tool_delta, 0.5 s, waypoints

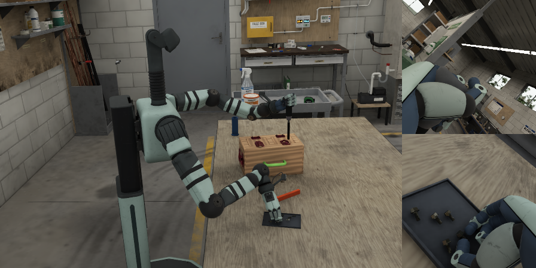R 272 890 1396, 29 96 0, -1 0 -100, 2, tips 14 29 90, 15 50 92, 5 36 63, -8 34 55. L 393 504 1772, 11 -29 -95, -95 25 -19, 0, tips 33 -53 86, 17 -30 65, 5 -27 62, -7 -25 57. Base. Camera 892, -2 34 94, 100 5 0

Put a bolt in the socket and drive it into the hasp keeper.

R499500504500500500501t501500501i500500500m500500499r500500500 L500500500500500500500t496490494i500494477m500489483r501488485 B500500500
